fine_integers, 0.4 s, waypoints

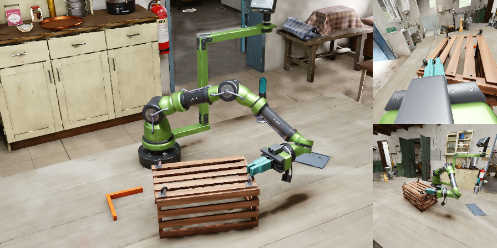R 469 132 174, 13 -99 -5, -99 -13 -1, 6. Camera 1514 -548 981, -81 36 -46, 42 90 -4
46867,13231,17406,13414,-11898,12823,611

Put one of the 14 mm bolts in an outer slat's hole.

46883,13273,16892,13414,-11898,12821,2011
